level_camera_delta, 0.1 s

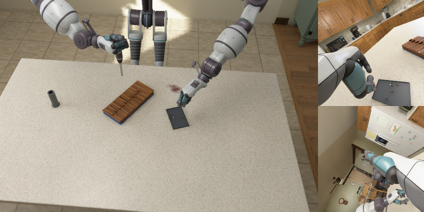R -114 861 1103, 96 -15 25, 25 0 -97, 0, tips 86 116 98, 31 46 82, 7 43 72. L 140 1246 1025, -26 94 -21, 59 32 74, 1, tips 24 -43 133, 27 -74 136, 8 -54 93. Base. Camera 1376, 1 77 63, 100 -1 0

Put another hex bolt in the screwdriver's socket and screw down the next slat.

R500499500500500501500t497502500i501502496m500504497 L498500504512490509500t500500500i500500500m500501500 B500500500
